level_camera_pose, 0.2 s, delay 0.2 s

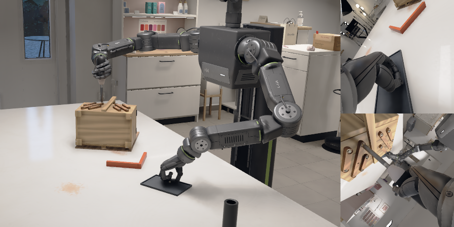R -293 330 1789, -41 22 -89, 91 18 -37, 0, tips 13 39 102, 17 47 104, 5 28 97, -11 39 103, -24 40 91. L 25 623 1398, 0 100 0, 97 0 -26, 0, tips 15 -33 88, 16 -46 89, 5 -36 59, -8 -34 53, -18 -33 48. Base. Camera 622, 1 26 97, 100 -4 0
R427583697459522411591518463000t500500500i500500500m500500500r500500500l500500500 L506656600500600500597500474000t500500500i500500500m500500500r500500500l500500500 B500500500

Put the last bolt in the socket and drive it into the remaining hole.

R427582697459522411591518463000t498512495i499491497m500499500l500499500 Lt500497500i500503500m500500496r500500497l501500497
